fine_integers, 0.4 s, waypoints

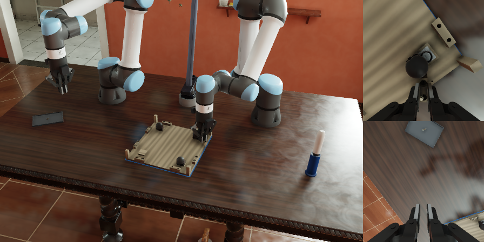R 465 -449 276, 0 0 -100, -87 50 0, 11. L 358 155 52, 0 0 -100, -69 72 0, 13. Camera 1724 401 1075, -80 -20 -56, -25 97 1
46502,-44925,27629,-15726,27169,-59,1121,35788,15477,5176,11675,-29145,-37,1262

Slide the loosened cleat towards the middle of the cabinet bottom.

46464,-44878,27686,-15726,27169,-60,1121,35786,15481,5182,11604,-29170,-47,1068
